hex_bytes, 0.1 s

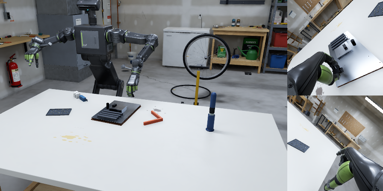R -794 458 1782, -1 94 -34, -3 -34 -94, 72, tips 15 -12 123, 15 106 123, 6 43 75, -10 40 66, -21 39 59. L -85 621 1627, 1 100 -1, 30 1 95, 12, tips 15 -32 124, 24 -58 125, 6 -59 125, -11 -43 56, -22 -42 51. Base. Camera 1476, 0 36 93, 100 0 0

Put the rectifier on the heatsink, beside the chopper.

8008008008008008003F280080080080080080080080080080080080080080080080C7D07FC7FA801716FFF800800800800800800800800800800800800800800800800800800
